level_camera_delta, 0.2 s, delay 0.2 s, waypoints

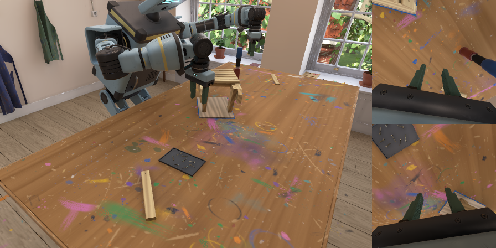R 58 382 869, 1 99 11, -68 -7 73, 52. L 383 330 1400, 0 100 0, -1 0 100, 38. Base. Camera 563, 1 50 86, 100 -2 0

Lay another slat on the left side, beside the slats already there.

R472509458498480498500 L499500501 B500500500
